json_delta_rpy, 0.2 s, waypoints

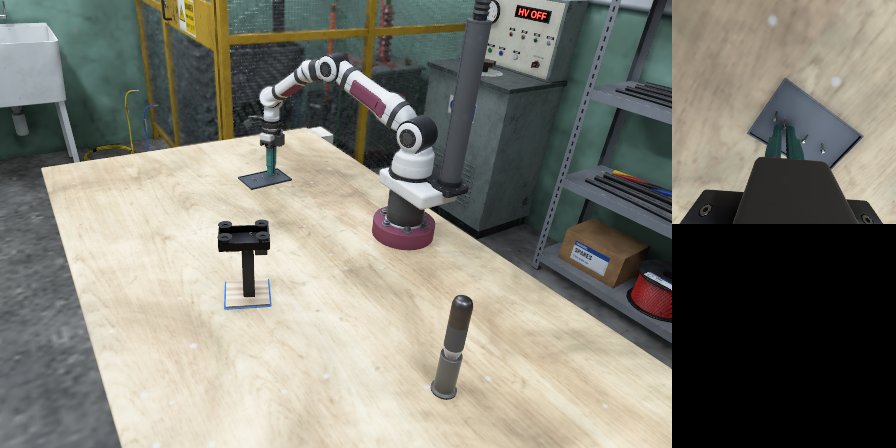R 166 -493 16, 3 3 -100, 83 56 4, 6. Camera 830 913 728, -48 -72 -50, -85 52 6

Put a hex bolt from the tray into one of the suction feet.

{"arm": {"position": {"x": 0.1, "y": 1.4, "z": 9.0}, "rotation": {"roll": 0.0, "pitch": -0.1, "yaw": 0.0}, "grip": 0.05}}
